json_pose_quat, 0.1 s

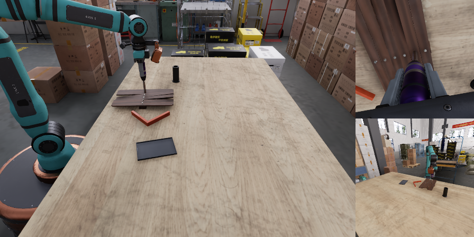R 556 138 140, 1 1 -100, 13 99 1, 33. Base. Camera 601 -898 572, 10 81 -58, 99 -14 -1
{"arm": {"position": [0.556, 0.138, 0.140], "rotation": [0.003, 0.066, 0.998, 0.004], "gripper": 0.033}, "base": [0.000, 0.000, 0.000]}

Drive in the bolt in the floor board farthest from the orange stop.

{"arm": {"position": [0.556, 0.138, 0.132], "rotation": [0.001, 0.066, 0.998, 0.002], "gripper": 0.000}}
